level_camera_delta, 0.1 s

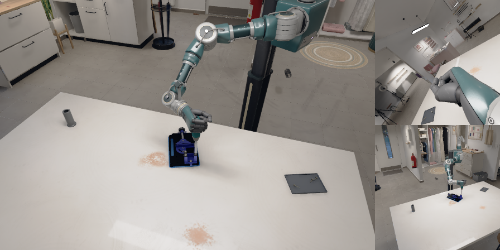R 102 623 714, 97 10 -21, -21 -2 -98, 0, tips 35 65 102, 20 40 66, 5 36 69, -9 30 66, -21 29 65. Base. Camera 886, 0 66 75, 100 0 0

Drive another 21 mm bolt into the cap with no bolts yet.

R500503500500500501500t500500500i500505491m499507487r498513487l499510483 B500500500
